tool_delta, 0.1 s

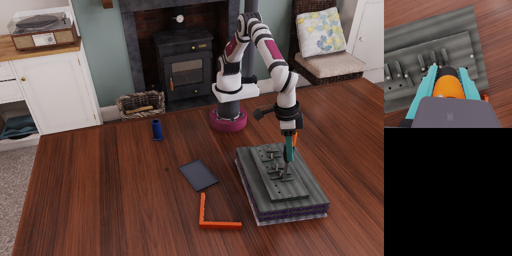R 266 635 722, 17 98 -4, -22 0 -98, 30. Camera 1604, -3 59 81, 100 5 0

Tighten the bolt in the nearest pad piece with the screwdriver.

R500499500500500500470
